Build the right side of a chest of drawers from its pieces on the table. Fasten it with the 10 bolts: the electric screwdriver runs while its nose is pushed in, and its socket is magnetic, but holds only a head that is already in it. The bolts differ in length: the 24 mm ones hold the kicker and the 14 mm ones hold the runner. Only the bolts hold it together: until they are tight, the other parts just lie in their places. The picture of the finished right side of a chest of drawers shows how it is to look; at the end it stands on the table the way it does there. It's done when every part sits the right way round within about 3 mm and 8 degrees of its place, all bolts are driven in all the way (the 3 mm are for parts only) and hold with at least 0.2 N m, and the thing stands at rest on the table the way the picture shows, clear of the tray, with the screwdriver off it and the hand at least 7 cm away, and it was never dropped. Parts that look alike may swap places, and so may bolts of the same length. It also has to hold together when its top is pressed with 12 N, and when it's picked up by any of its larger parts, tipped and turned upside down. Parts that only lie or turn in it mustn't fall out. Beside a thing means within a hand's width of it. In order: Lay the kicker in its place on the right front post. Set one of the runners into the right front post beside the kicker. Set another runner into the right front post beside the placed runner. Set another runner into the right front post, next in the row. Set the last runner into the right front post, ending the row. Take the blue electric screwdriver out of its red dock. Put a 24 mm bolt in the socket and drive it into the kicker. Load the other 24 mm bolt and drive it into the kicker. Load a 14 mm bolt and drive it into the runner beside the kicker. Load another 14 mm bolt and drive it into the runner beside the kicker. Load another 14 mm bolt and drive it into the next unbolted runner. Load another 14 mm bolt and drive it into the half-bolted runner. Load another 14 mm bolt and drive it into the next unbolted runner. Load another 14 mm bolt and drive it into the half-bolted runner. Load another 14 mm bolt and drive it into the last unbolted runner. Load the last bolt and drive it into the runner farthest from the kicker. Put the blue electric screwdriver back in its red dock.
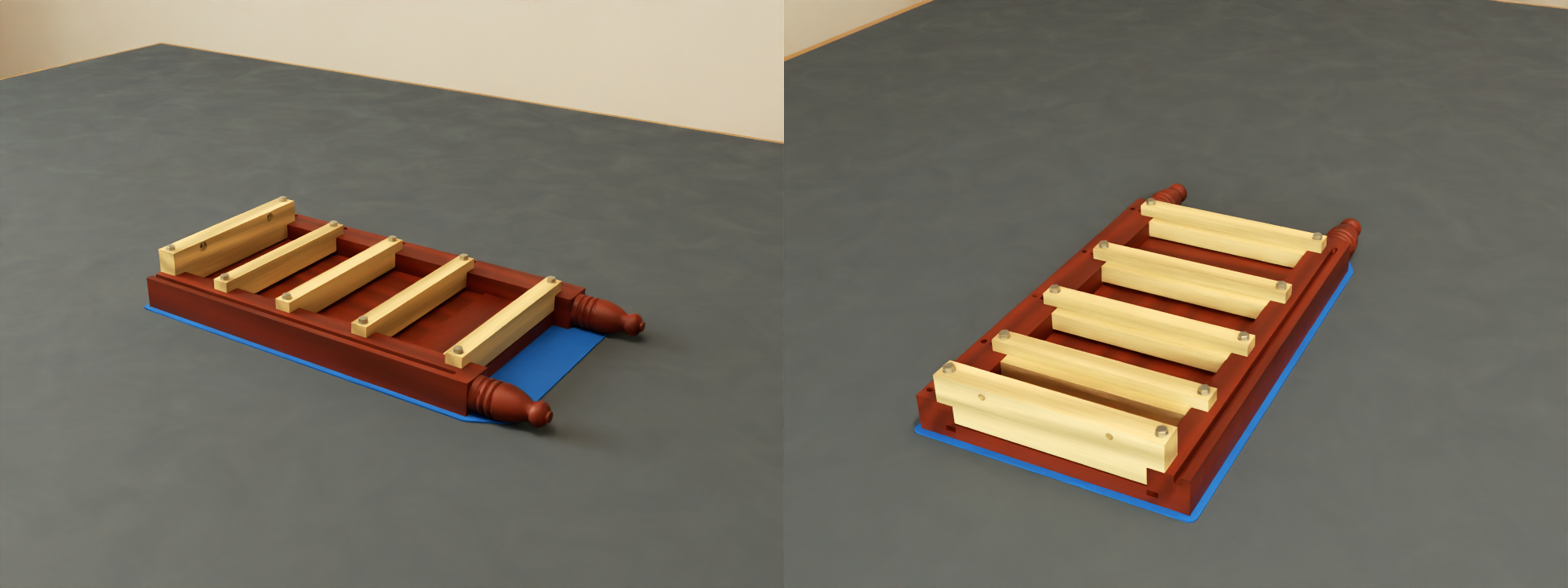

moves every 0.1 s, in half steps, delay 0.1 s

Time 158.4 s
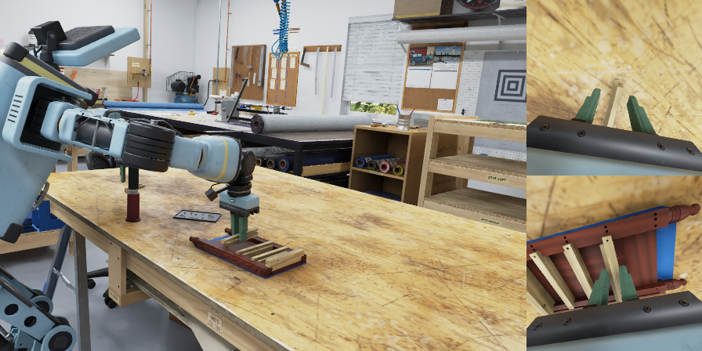C511 R491605542506600506428500569018e443534477 L371603690500600500404500529046e296536701

R500506500
R498504499
R497502497
R497502497499500502500
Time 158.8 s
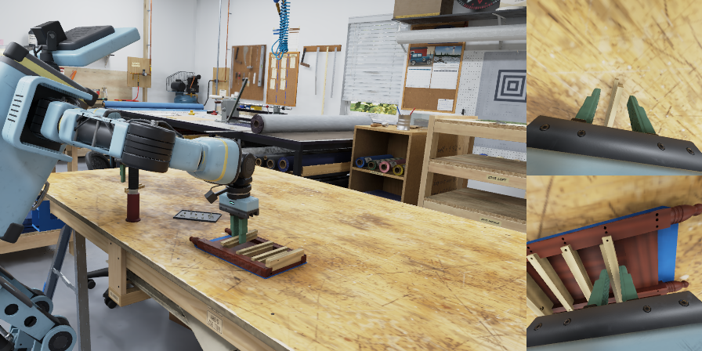C511 R491606542506600506428500569018e443535477 L371603690500600500404500529046e296536701

R497502497
R497504497497500503500
R497504497495500506500
R497506497492500506500
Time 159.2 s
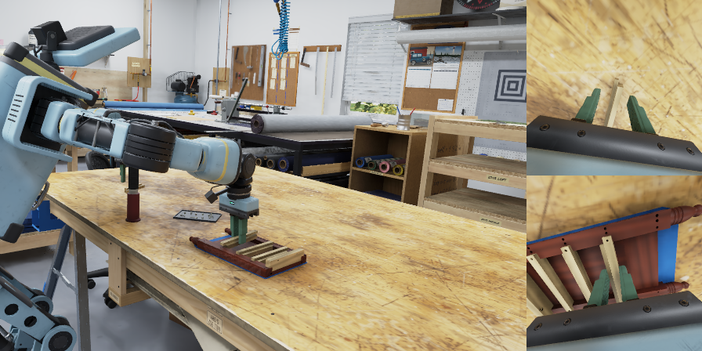C511 R491606542504600504427500569018e444535478 L371603690500600500404500529046e296536701

R497506497493500505500
R497506497495500506500
R498508499
R498510499497500503500
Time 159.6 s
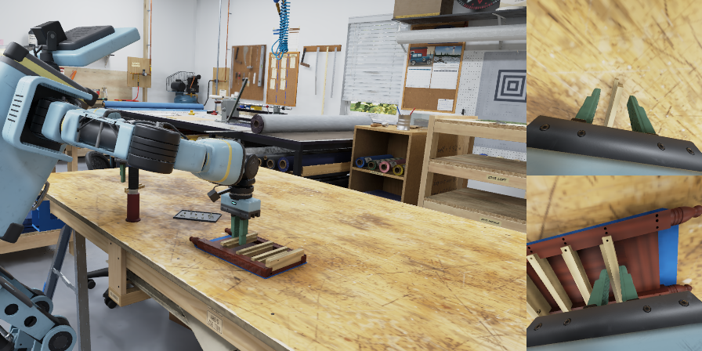C511 R491607542501600501427500569018e446536481 L371603690500600500404500529046e296536701

R498510499
R498510499
R498510499
R498510499
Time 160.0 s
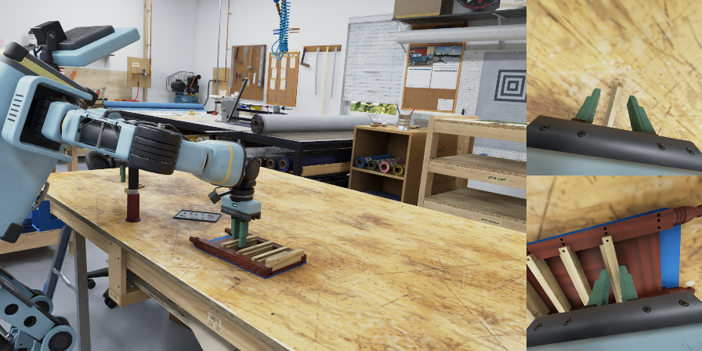C511 R491609542500600500427500569018e446536481 L371603690500600500404500529046e296536701

R498510499500498500500
R498512499500500500500 L502500501
R498512499499502502500
R497508500
R497504500
R497504500502500501500
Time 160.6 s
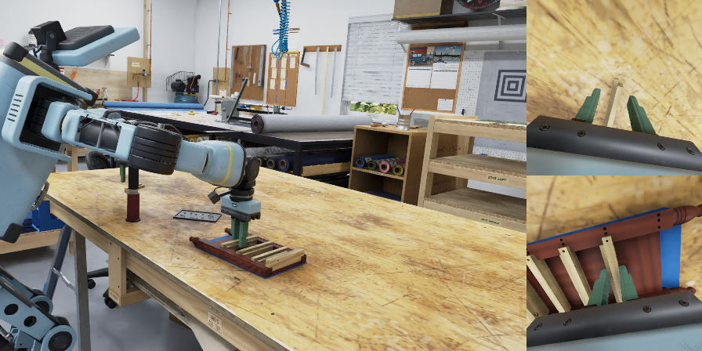C511 R491609542500600500428501569018e446536481 L371603690500600500404500529046e296536701

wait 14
R497506500
R497510500
R497512500
hold
R500502500500500500500
hold
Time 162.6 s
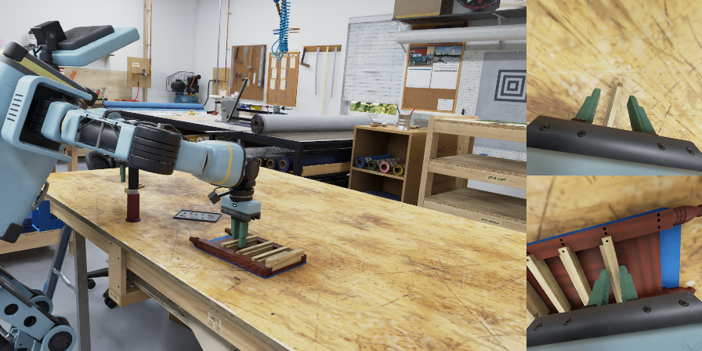C511 R491609542500600500427500569018e446536481 L371603690500600500404500529046e296536701

hold
hold
hold
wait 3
R497500500499500502514
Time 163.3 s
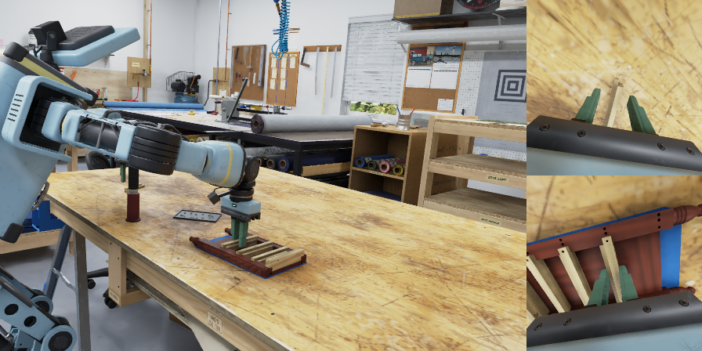C511 R491609542501600500428500569018e446536481 L371603690500600500404500529046e296536701

R497500500499500502510
hold
hold
hold
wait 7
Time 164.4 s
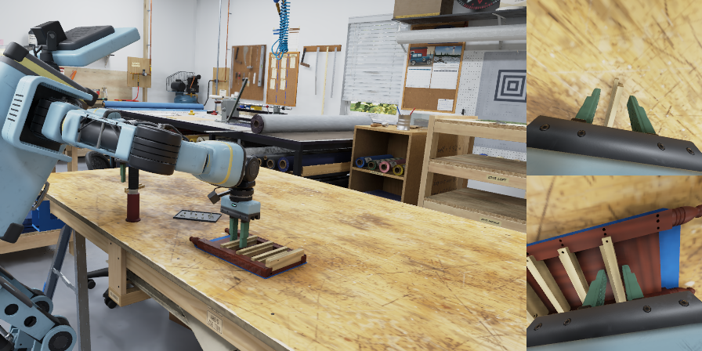C511 R490609542500600500428500569028e446536481 L371603690500600500404500529046e296536701

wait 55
L499502502
L497506503
L496510505
L499510504
L499510504
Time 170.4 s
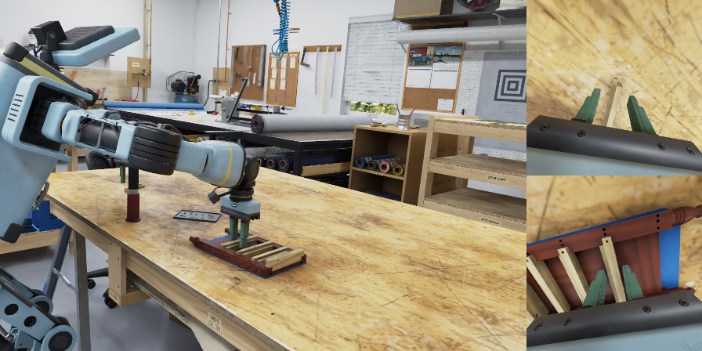C511 R490609542500600500428500569028e446536481 L371605691500600500404500529046e295537701

L497510503
L496510502
L497510503502500501500
L499510502
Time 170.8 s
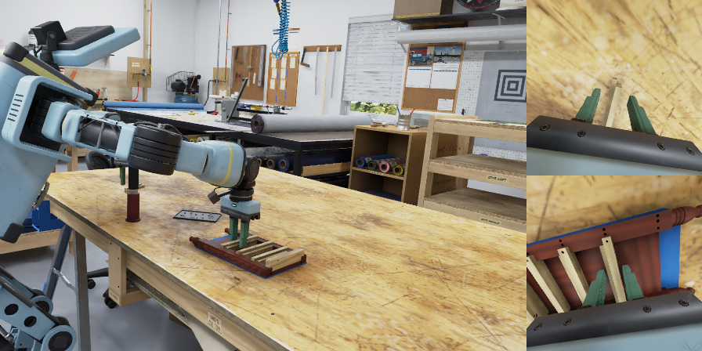C511 R490609542500600500428500569028e446536481 L370607691500600501404499529046e295538701

L500508500
L500510500
L501510498
L501510498
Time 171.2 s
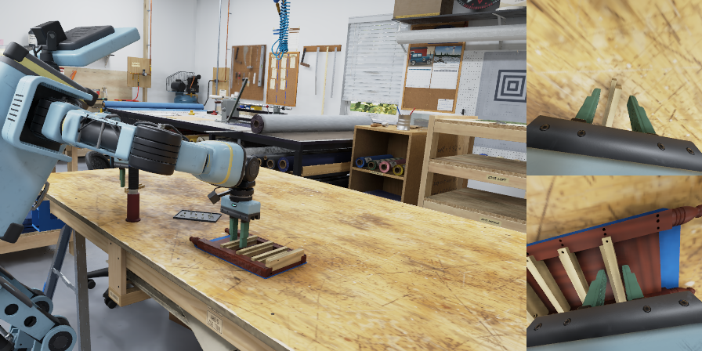C511 R490609542500600500428500569028e446536481 L370610691499600501404499529046e295539700

L503510500
L502510501
L500512500
hold
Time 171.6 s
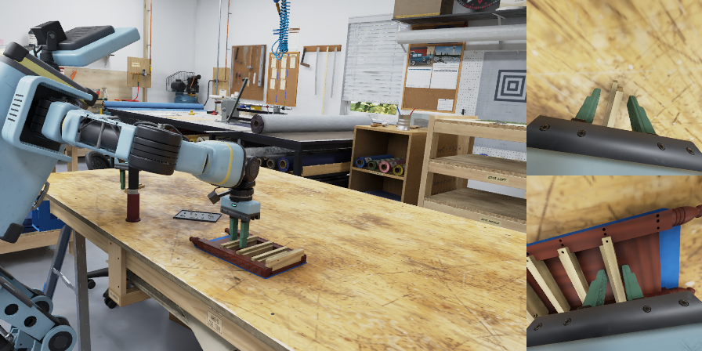C511 R490609542500600500428500569028e446536481 L370612691499600501404499529046e296540700

L500504500
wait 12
L500500500500500500460
L500500500500500500460
L500500500500500500460
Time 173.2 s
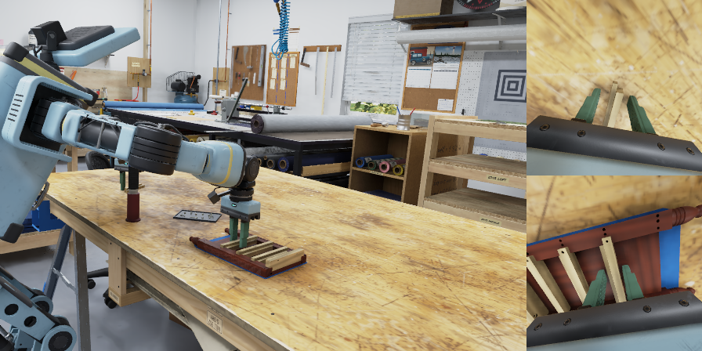C511 R490609542500600500428500569028e446536481 L370612691499600501404499529038e296540700

L500500500500500500469
hold
hold
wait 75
R500496500 L500498500
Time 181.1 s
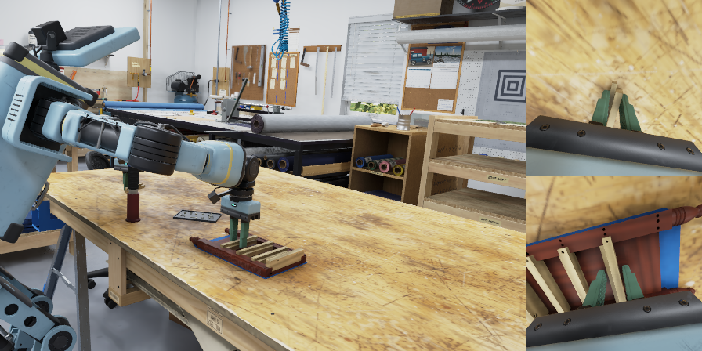C511 R490609542500600500428500569028e446536481 L370612691499600501404499529017e296540700

R500488500 L500494500
R502474501 L500486500
R500458503502502501500 L500480500
R492448509502510501508 L500472500
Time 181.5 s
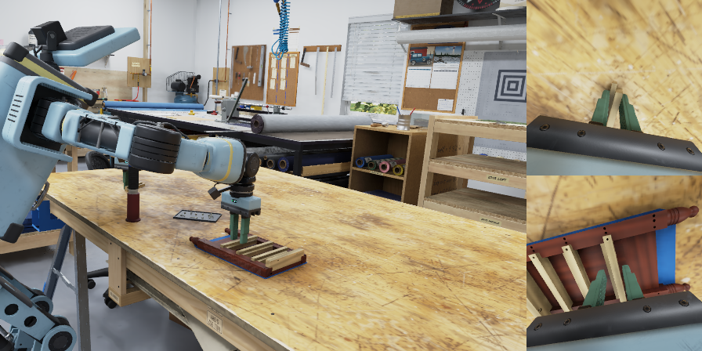C511 R490603542500600500428500569028e446535481 L370610691499600501404499529017e296539700

R479450524503526505500 L500466500
R466458545506544511500 L501462496498500499500
R453466565508562512500 L505464488495502496500e496482502
R442474575507574517500 L510468480492506493500
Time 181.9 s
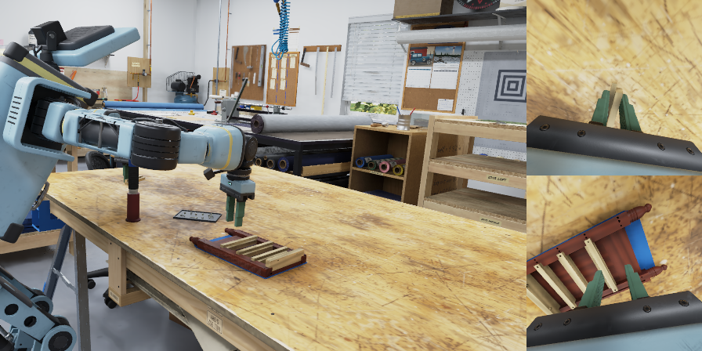C511 R483593552495600505454493589036e447534483 L371602690501600499405501530017e295536701

R440476575507576519500 L518472468491510489500
R441474576507576522500 L524476457488514487500
R441474576504578525500 L529478451485516484500
R440474578500576527500e515498532 L532480446483516483500
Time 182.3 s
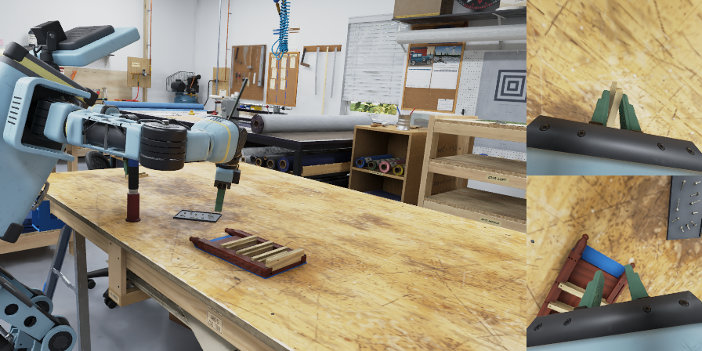C511 R470588569484597516512486598036e450535488 L376596681510599490409513539017e294535701

R440474575499576528500 L532480443485516481500
R439472572498574530500 L532480443486516480500
R439474572496574531500 L532480443486514480500e503504500
R440474575495572533500 L529480443486514480500
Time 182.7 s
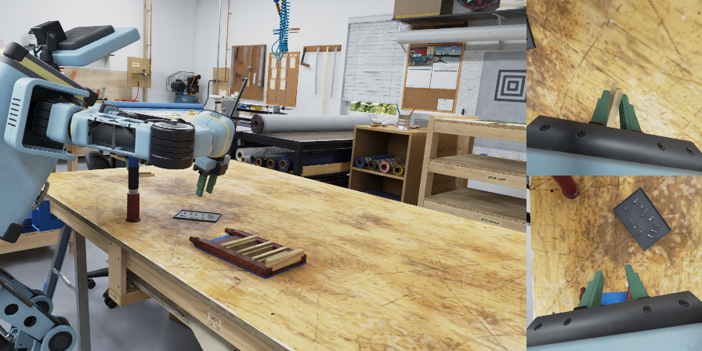C511 R457582585475593526566497575036e453535496 L383592668522595477417531546017e296537701

R441472576492572536500 L530478444484516478500
R443470577491572537500e513496546 L532478446486516477500
R442470575490568539500 L531478447487514478500
R439470572487568542500 L529478446487514478500
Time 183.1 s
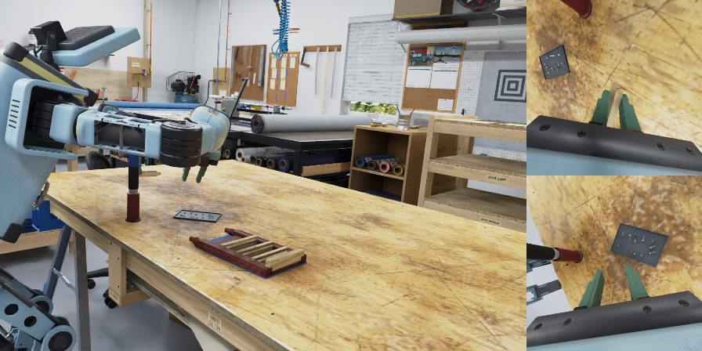C511 R444575602466587536592524530036e456535506 L389587656533587464429549551017e297540700

R439472572486566543500 L529476446489514477500e510510498
R440470575484564545500 L529478446490512478500
R441470576482564545500 L529478449490512478500
R442472572480560547500e503492554 L528482453492510479500
